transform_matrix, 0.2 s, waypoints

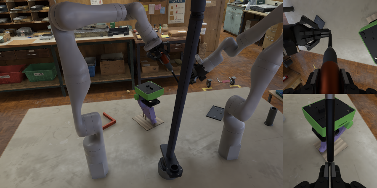R 366 -175 272, 14 73 -67, 98 -18 0, 2. L 382 -59 430, 23 -53 -82, 16 85 -51, 34. Camera -644 199 813, 86 -11 -50, -14 -99 -3
right matrix: 0.124 0.983 0.136 0.366 0.663 -0.184 0.725 -0.175 0.738 0.000 -0.675 0.272; gripper: 0.002
left matrix: -0.960 0.158 0.233 0.382 0.011 0.848 -0.529 -0.059 -0.281 -0.505 -0.816 0.430; gripper: 0.034

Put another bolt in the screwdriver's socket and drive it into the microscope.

right matrix: 0.123 0.983 0.136 0.367 0.658 -0.183 0.730 -0.174 0.743 0.000 -0.670 0.274; gripper: 0.000
left matrix: -0.960 0.157 0.232 0.382 0.010 0.847 -0.532 -0.058 -0.280 -0.508 -0.815 0.431; gripper: 0.000
